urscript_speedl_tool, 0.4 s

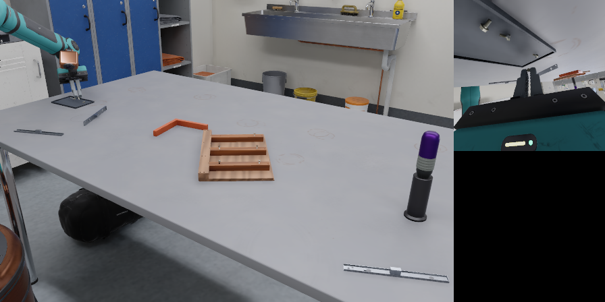R -600 484 1656, 33 65 -68, 90 -1 43, 6. Base. Camera 526, 0 41 91, 100 1 0

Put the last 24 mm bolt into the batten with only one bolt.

speedl(in_tool([-0.136, 0.096, 0.121, 0.00, 0.42, 0.04]), a=5)
rq_move(255)
set_base([0.000, 0.000, 0.000])
